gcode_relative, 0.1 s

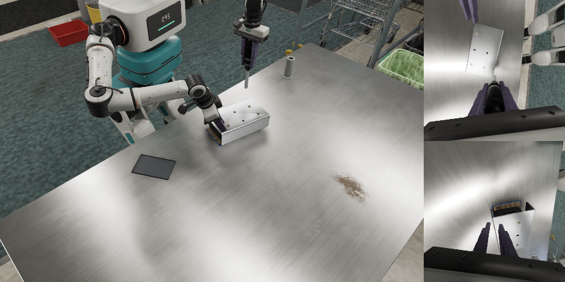R 504 -125 874, 16 42 -89, -74 65 17, 23. L 461 131 1009, 0 0 -100, -100 5 0, 30. Base. Camera 1008 -952 1745, -39 59 -70, 83 56 1

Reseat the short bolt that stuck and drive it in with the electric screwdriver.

T1 G91 G1 X1.0 Y10.3 Z0.5 A-4.6 B2.8 C-1.9 S16.2
T2 G91 G1 X0.0 Y0.0 Z0.0 A0.0 B0.0 C0.0 S14.1
